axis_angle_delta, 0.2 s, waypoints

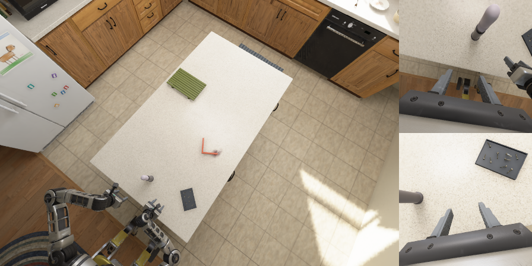R 469 7 96, 41 -2 -91, -5 -100 0, 60. L 403 213 241, 17 0 -99, 0 -100 0, 60. Base. Camera 711 -116 1364, 26 14 -95, 58 -82 4

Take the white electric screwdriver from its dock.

right position: 0.0 0.0 0.0
left position: 0.0 0.0 0.0
base: 0.0 0.0 0.0
